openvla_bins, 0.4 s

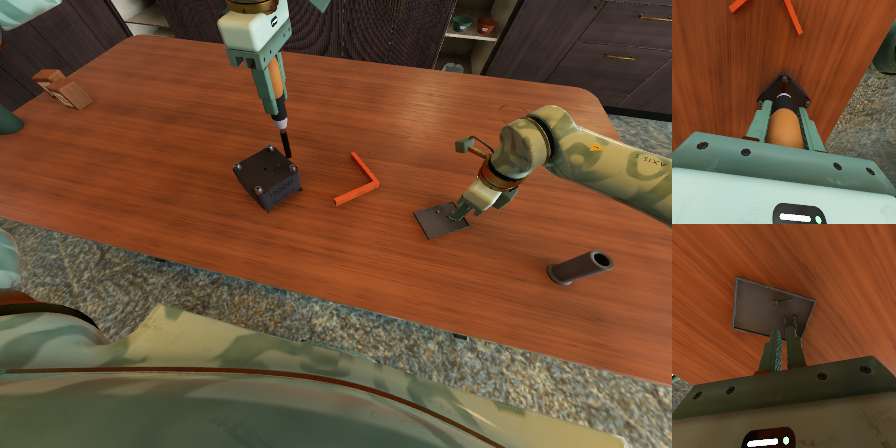R 288 -28 518, -4 47 88, 69 -62 36, 9. L -104 -215 386, -1 50 87, -25 84 -48, 34. Base. Head 14 60. Camera 482, 0 -50 -87

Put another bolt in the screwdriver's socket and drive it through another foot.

124 132 143 128 128 128 22 128 128 128 128 128 128 1 128 128 128 128 128
